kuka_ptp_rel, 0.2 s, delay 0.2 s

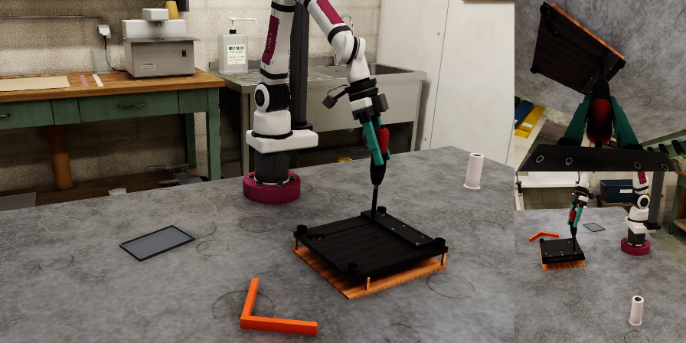R joints -9 6 122 6 38 -45, 373 98 212, 32 20 -93, -54 84 0, 34. Camera 1182 -538 537, -87 36 -34, 38 92 0

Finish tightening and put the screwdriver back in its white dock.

PTP_REL {A1 0.00, A2 0.13, A3 0.11, A4 0.18, A5 -0.28, A6 -0.05}
GRIP(0.0)
